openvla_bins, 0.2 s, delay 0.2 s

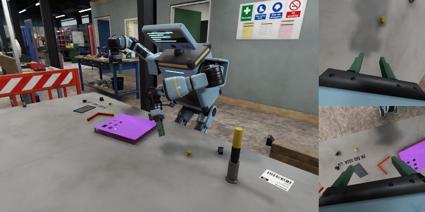R -330 -267 1471, 0 95 32, 70 23 -68, 110. L 13 140 975, 22 97 -14, -19 -10 -98, 46. Base. Camera 523, 0 -95 -32

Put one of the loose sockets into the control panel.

128 128 128 128 128 128 255 154 133 115 123 173 99 107 128 128 128
